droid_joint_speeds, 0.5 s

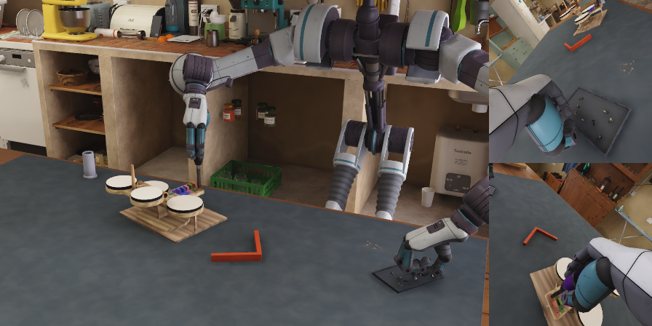R joints 52 66 -16 123 63 -75 18, 638 -353 953, -1 -2 -100, 94 34 -2, 26, tips 22 34 153, 33 80 154, 9 80 154. L joints 93 58 -78 83 110 -53 -54, 767 335 788, -1 -4 -100, -42 90 -3, 0, tips 24 -45 133, 27 -72 136, 9 -54 93. Torso joints 418. Base. Camera 2017 472 1547, -84 -41 -37, -44 90 0

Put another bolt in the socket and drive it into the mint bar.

[0.07, 0.01, 0.01, 0.01, 0.05, -0.06, 0.01, 0.91, 0.000, 0.000, 0.000, 0.000, 0.000, 0.000, 0.000, 0.000, 0.000, 0.00, 0.00, 0.00, 0.00, 0.00, 0.00, 0.00, 1.00, 0.000, 0.000, 0.000, 0.000, 0.000, 0.000, 0.000, 0.000, 0.000, 0.000, 0.000, 0.000, 0.000]
